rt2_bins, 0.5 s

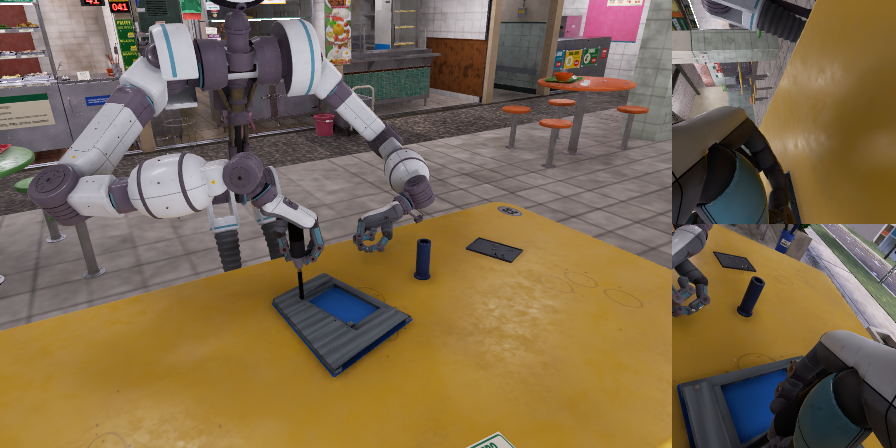R 566 -25 912, -3 0 -100, 51 86 -2, 24, tips 20 31 152, 33 73 154, 8 77 154. L 459 230 806, 59 -59 -55, 71 70 0, 0, tips 24 -50 132, 28 -66 135, 9 -55 81. Base. Camera 1529 -368 1458, -83 38 -42, 43 90 -3

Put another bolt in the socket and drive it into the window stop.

0 127 131 149 130 128 137 236 128 128 128 128 128 128 128 128 128 128 128 128 128 128 128 255 128 128 128 128 128 128 128 128 128 128 128 128
